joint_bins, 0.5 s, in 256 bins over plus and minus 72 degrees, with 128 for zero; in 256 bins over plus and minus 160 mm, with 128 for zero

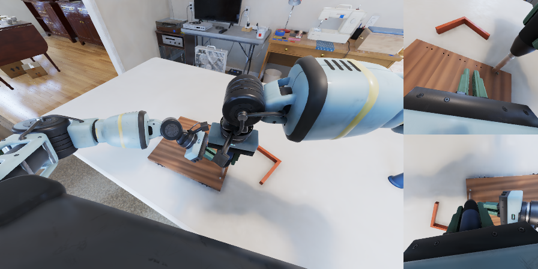R joints 132 15 -99 108 -81 80 -89, 419 -2 899, 0 1 -100, 0 100 1, 32. L joints 97 42 -88 104 105 -37 134, 476 28 795, 0 -79 -61, -100 0 0, 9. Torso joints 358. Base. Head 14 50. Camera 205 19 1254, 62 16 -77, 24 -97 0

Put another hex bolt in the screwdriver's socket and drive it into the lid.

128 127 128 128 128 128 128 0 128 128 128 128 128 128 128 22 128 128 128 128 128 128
